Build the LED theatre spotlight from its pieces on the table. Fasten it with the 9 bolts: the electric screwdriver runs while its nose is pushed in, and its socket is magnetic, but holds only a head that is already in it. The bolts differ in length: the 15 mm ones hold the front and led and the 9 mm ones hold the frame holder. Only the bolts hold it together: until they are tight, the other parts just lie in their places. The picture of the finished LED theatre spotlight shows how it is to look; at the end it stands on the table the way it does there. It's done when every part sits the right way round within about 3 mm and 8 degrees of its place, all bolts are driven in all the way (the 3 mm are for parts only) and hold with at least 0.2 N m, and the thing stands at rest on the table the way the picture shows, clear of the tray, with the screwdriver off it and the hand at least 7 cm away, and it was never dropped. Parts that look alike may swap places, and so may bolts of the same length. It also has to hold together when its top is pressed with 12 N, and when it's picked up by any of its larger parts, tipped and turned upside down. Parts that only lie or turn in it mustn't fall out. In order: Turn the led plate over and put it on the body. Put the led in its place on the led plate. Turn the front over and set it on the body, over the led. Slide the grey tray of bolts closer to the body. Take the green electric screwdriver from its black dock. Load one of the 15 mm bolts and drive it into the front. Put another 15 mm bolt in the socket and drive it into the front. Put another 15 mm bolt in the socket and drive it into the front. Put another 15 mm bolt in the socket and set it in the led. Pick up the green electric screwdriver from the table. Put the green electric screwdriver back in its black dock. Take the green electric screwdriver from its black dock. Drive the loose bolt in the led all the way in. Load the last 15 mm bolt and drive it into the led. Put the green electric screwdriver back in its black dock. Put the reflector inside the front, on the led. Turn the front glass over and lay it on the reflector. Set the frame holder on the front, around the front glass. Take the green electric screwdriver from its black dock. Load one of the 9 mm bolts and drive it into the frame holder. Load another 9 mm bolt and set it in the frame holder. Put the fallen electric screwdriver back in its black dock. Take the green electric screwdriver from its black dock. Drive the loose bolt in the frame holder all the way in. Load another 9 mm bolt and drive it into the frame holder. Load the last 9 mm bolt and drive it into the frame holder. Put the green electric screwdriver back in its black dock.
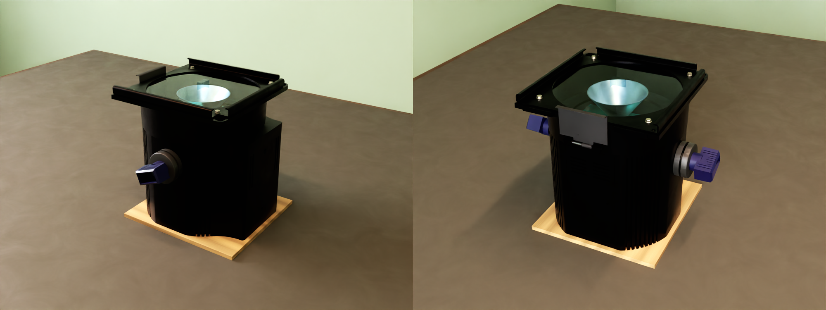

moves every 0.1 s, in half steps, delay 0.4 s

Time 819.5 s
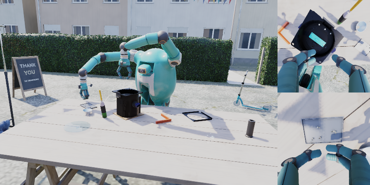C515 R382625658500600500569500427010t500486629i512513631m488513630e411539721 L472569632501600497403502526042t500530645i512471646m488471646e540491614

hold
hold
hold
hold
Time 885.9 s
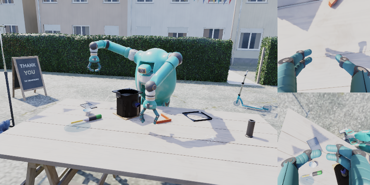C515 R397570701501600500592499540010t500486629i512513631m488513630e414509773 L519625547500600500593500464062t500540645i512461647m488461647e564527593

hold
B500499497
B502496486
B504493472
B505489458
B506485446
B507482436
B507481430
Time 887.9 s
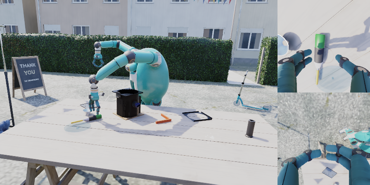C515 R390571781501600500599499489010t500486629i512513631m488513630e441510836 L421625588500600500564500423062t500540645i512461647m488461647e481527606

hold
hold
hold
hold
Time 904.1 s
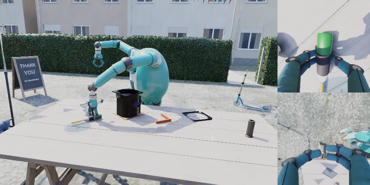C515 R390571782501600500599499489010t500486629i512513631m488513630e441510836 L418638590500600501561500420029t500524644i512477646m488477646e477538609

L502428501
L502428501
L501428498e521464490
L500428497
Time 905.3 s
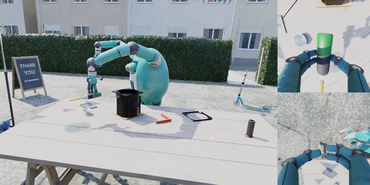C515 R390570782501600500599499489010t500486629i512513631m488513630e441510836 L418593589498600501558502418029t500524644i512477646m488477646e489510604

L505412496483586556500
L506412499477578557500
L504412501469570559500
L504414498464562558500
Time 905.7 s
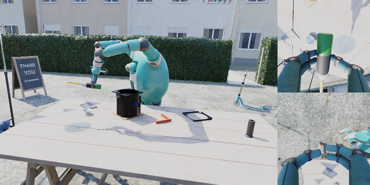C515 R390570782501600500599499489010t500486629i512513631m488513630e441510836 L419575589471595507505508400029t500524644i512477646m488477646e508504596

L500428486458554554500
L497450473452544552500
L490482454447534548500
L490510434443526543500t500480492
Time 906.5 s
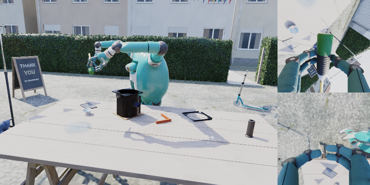C515 R390570782501600500599499489010t500486629i512513631m488513630e441510836 L418544583420557518443435451029t500523644i512477646m488477646e538510590

L487534420409492512500
L486532422405488507500e467498499
L486528429410486500500
L486524436417484493500e444490503
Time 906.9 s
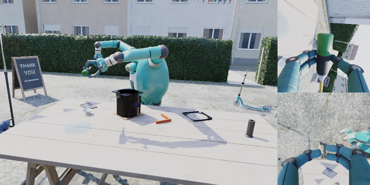C515 R390570782501600500599499489010t500486629i512513631m488513630e441510836 L414550565408540500460408500029t500523644i512477646m488476646e538516589

L485518438418482489500
L485528431410476482500
L483528430408474478500
L486520446427478479500m500516495
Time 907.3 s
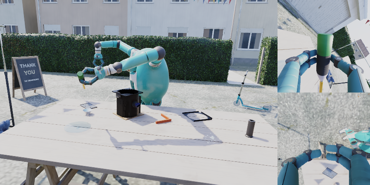C515 R390571782501600500599499489010t500486629i512513631m488513630e441510836 L411557548408525470462426555029t500523644i512477646m488476646e532517588

L491510467453486484500
L496500485476492493500
hold
Li500519493
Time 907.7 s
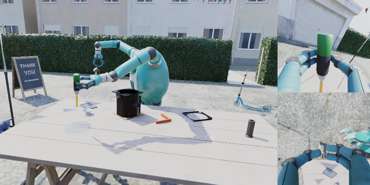C515 R390570782501600500599499489010t500486629i512513631m488513630e441510836 L409562532417507445445478580029t500523644i512477646m488477646e516519589

hold
hold
hold
hold
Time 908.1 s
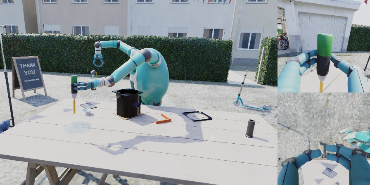C515 R390570782501600500599499489010t500486629i512513631m488513630e441510836 L408564527421500438438500579029t500523644i512477646m488477646e510522591

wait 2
B499501502
B497502508
B495504518
B492506528
B489508536
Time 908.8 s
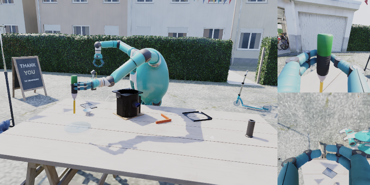C515 R390570782501600500599499489010t500486629i512513631m488513630e441510836 L408564527421500438438500579029t500523644i512477646m488477646e510522591

B486509544
B483511552
B481512560
B479513566
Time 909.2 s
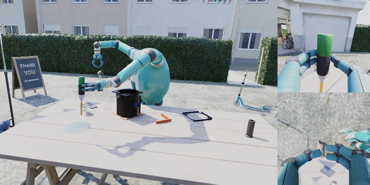C515 R390571773501600500600499495010t500486629i512513631m488513630e438510832 L423564520426500433433500574029t500523644i512477646m488477646e519522590

B478514570
B476515575
B475516578
B475516580
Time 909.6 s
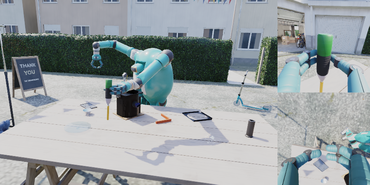C515 R393570749501600500599499512010t500486629i512513631m488513630e430510817 L468564506438500422422500562029t500523644i512477646m488477646e548522590

B475516581
B474516581
B474516579
B476516576
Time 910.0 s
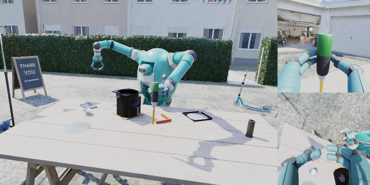C515 R403571718501600501594499534010t500486629i512513631m488513630e424510793 L531564498457500410410500543029t500523644i512477646m488477646e589522598

B477515573
B478514569
B480513564
B482512557
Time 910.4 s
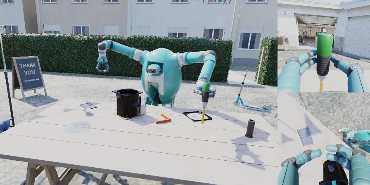C515 R421570688501600501583499556010t500486629i512513631m488513630e423510766 L599564506480500402402500520029t500523644i512477646m488477646e631522618

B484510550
B487509542
B490507533
B493505524
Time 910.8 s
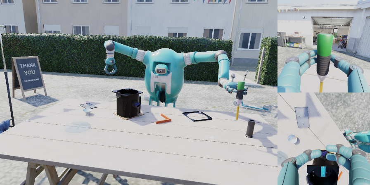C515 R441570668500600501570499572010t500486629i512513631m488513630e428510743 L653564525501500400400500499029t500523644i512477646m488477646e663522642

B496503515
hold
hold
hold
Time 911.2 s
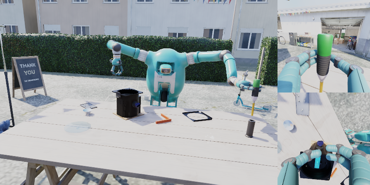C515 R455570658500600501561499580010t500486629i512513631m488513630e434510730 L682564542512500401401500488029t500523644i512477646m488477646e679522660

hold
hold
hold
hold
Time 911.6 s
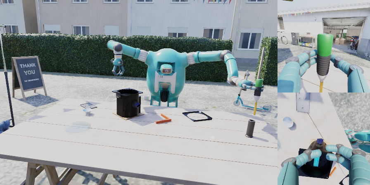C515 R457571656500600501559499581010t500486629i512513631m488513630e435510727 L685564544514500401401500486029t500523644i512477646m488477646e682522664

hold
hold
hold
hold
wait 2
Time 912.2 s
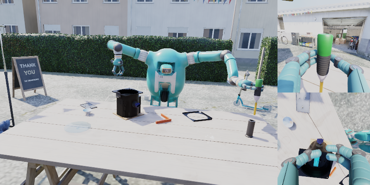C515 R457570656500600501559499581010t500486629i512513631m488513630e435510727 L686564544514500401401500486029t500523644i512477646m488477646e682522664

Lt500481493
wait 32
L498504499
L499518492500502500500
L498530489
L499528492
L500516497
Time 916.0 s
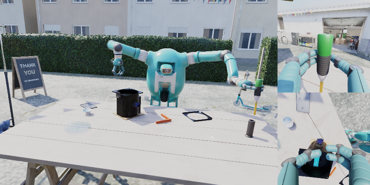C515 R457570656500600501559499581010t500486629i512513631m488513630e435510727 L686564544514500401401500486029t500523644i512478646m488477646e682522664

L499504502500500500500
hold
hold
hold
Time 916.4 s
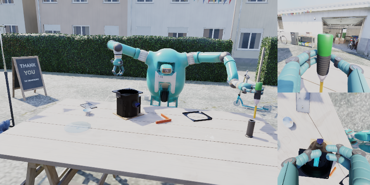C515 R457571656500600501559499581010t500486629i512513631m488513630e435510727 L685569542513500401401500487029t500524644i512478646m488477646e680526662

hold
hold
hold
hold
L500498500
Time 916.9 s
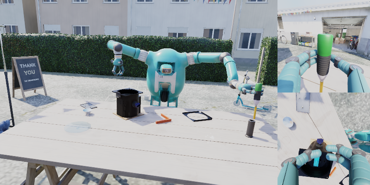C515 R457570656500600501559499581010t500486629i512513631m488513630e435510727 L685570542513500401401500487029t500524644i512478646m488477646e680527662

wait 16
Lm500516494
hold
hold
L500500500i500518494
L499510502503500502500t500480492
L499522502506500502500
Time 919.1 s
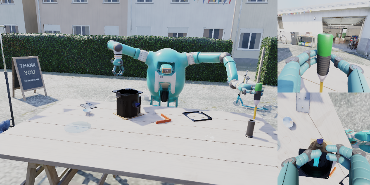C515 R457570656500600501559499581010t500486629i512513631m488513630e435510727 L685570542513500401401500487029t500524644i512478646m488477646e680527662

L499530502508500503500
L502536501508500503500
L500542500
L499550502502500501500
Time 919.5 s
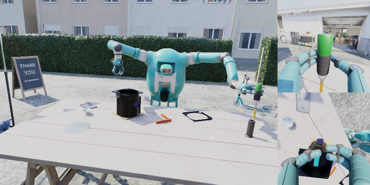C515 R457570656500600501559499581010t500486629i512513631m488513630e435510727 L685571542513501401401499487029t500524645i512478646m488477646e680527661

L499554502
L500550500
L500544500
L499532502
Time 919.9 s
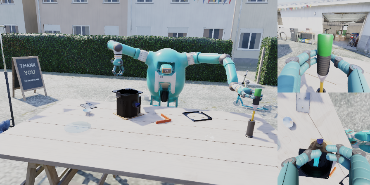C515 R457570656500600501559499581010t500486629i512513631m488513630e435510727 L685579542513506401401498487029t500524645i512478646m488477646e679531660

L499516502
hold
hold
hold
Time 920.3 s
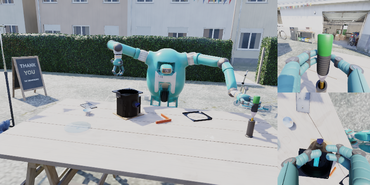C515 R457570656500600501559499581010t500486629i512513631m488513630e435510727 L685591542513507401401498487029t500524645i512478646m488477646e676539658

hold
hold
hold
hold
hold
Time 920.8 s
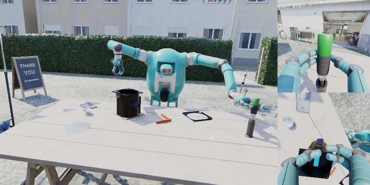C515 R457570656500600501559499581010t500486629i512513631m488513630e435510727 L685593542513507401401498487029t500524645i512478646m488477646e676541658

hold
hold
hold
Lm500515495
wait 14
L499506502
L499514502
L500518500498500499500
L500518500
L499516502
L499516502
L500514500
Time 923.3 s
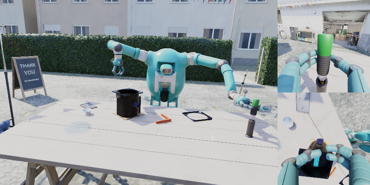C515 R457570656500600501559499581010t500486629i512513631m488513630e435510727 L685595543513507401401498487029t500524645i512478646m488477646e675542657

L501512498
L500506500
hold
hold
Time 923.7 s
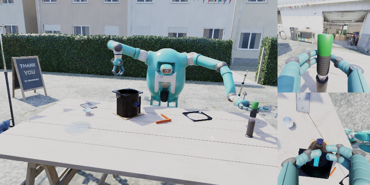C515 R457570656500600501559499581010t500486629i512513631m488513630e435510727 L685599543513506401401498487029t500524645i512478646m488477646e674546657

L500502500
hold
hold
hold
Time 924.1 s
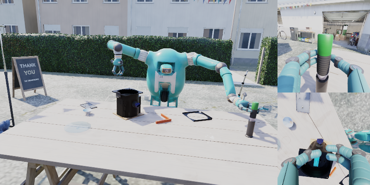C515 R457570656500600501559499581010t500486629i512513631m488513630e435510727 L685600543513506401401498487029t500524645i512478646m488477646e673548657

hold
hold
hold
L500502500
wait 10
L500504500t500482493i500515495m500513496
Lt500492498i500506499m500505499
Lt500501500i500499500m500499500
Lt500502500i500498500m500498500
Lt500503500i500497500m500497500
Lt500503500i500496500m500496500
Lt500510500i500490500m500490500
Li500490500
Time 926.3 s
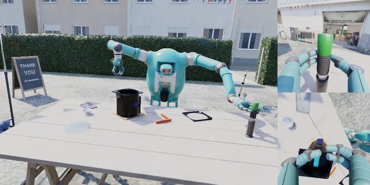C515 R457571656500600501559499581010t500486629i512513631m488513630e435510727 L685600543513506401401498487032t500526645i512476646m488476646e673548657

Lm500493500
hold
hold
hold
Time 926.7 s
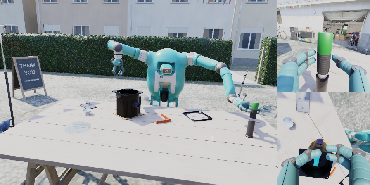C515 R457570656500600501559499581010t500486629i512513631m488513630e435510727 L685601543513506401401498487045t500532645i512470646m488469646e673548657

hold
hold
hold
hold
Lt500501501
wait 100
L498498513e506482502
L495498531
L494498554
L493496573502500501500
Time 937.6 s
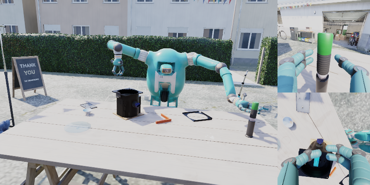C515 R457570656500600501559499581010t500486629i512513631m488513630e435510727 L685601543513506401401498487056t500537646i512465646m488465646e673548657

L493482566506492509500
L494466544511482520500
L492448521513468531500
L495440507513456541500
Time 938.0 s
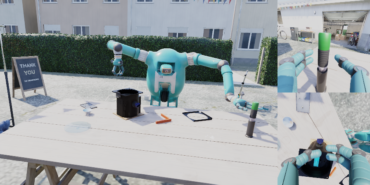C515 R457570656500600501559499581010t500486629i512513631m488513630e435510727 L684600551514506401401498486056t500537646i512465646m488465646e677543659

L499442504511450547500
L506450512506444548500
L519462525498440548500e486468495
L529476535493440549500
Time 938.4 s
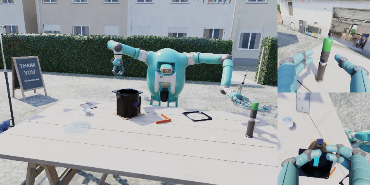C515 R457570656500600501559499581010t500486629i512513631m488513630e435510727 L683594560525515404405486472056t500537646i512465646m488465646e684530665

L537484541486440549500
L543492547481438548500
L545490548478438548500
L545490548474438548500
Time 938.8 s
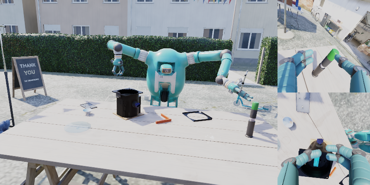C515 R457570656500600501559499581010t500486629i512513631m488513630e435510727 L686583564555535424439454435056t500537646i512464646m488465646e682521664

L543490547471440548500
L541492546472442551500
L546490546473442552500e524484532
L548488546473444552500
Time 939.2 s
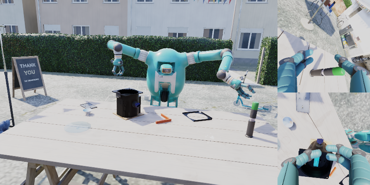C515 R457571656500600501559499581010t500486629i512513631m488513630e435510727 L696580575570549447494431428056t500537646i512464646m488465646e684519666

L547486545475446553500
L547484548478446556500
L549490549484446555500
L547492548488446555500
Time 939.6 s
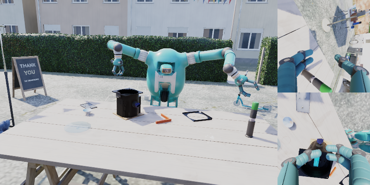C515 R457571656500600501559499581010t500486629i512513631m488513630e435510727 L705579586567566466549427453056t500537646i512464646m488465646e688517672

L545492548496448555500
L546492549501450554500
L546494546508452552500
L545494544513456548500
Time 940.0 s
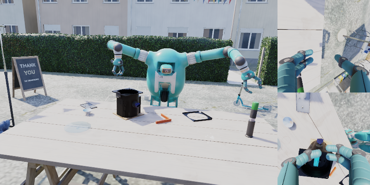C515 R457570656500600501559499581010t500486629i512513631m488513630e435510727 L715577596546586478587451492056t500537646i512464646m488465646e695515682

L535496534514466536500
L524498524511478522500
L512498514508488510500
hold
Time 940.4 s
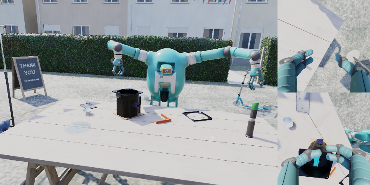C515 R457570656500600501559499581010t500486629i512513631m488513630e435510727 L725575607514599492596488527056t500537646i512464646m488465646e696516685

hold
hold
hold
hold
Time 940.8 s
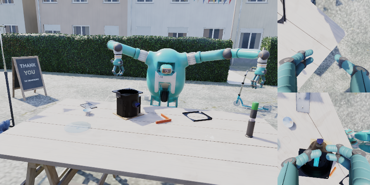C515 R457570656500600501559499581010t500486629i512513631m488513630e435510727 L729575612500600500591500541056t500537646i512465646m488465646e693519678

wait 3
B507501492
B520503477
B535505459
B547506446
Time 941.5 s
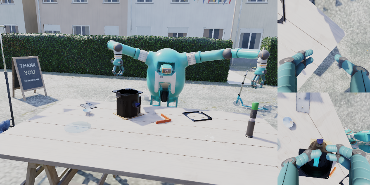C515 R457570656500600501559499581010t500486629i512513631m488513630e435510727 L729575612500600500591500541056t500537646i512464646m488465646e693519678

B552506440
B551505441
B544505449
B531504464
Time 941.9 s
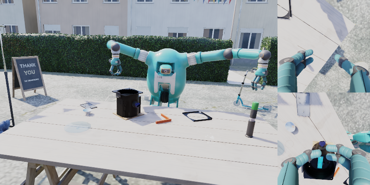C515 R450570657500600500566500575010t500486629i512513631m488513630e434510728 L717575589500600499595500532056t500537646i512465646m488465646e689519662

B515502482
hold
hold
hold
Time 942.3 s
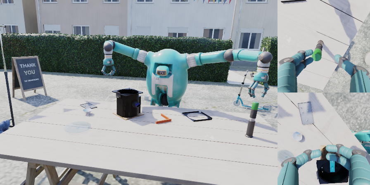C515 R437571655501600501577499564010t500486629i512513631m488513630e432510730 L691575548500600500598500518056t500537646i512464646m488465646e672519621

hold
hold
hold
hold
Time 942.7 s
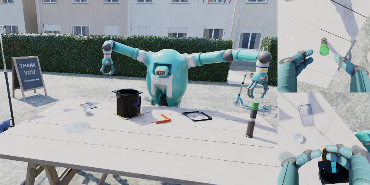C515 R435570657501600500579500562010t500486629i512513631m488513630e432510731 L685574542500600500599500515056t500537646i512464646m488465646e668519614

hold
hold
hold
hold
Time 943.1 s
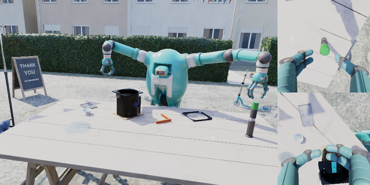C515 R435571656501600501579499562010t500486629i512513631m488513630e432510731 L685575541500600500599500515056t500537646i512464646m488465646e668519614

hold
hold
hold
hold
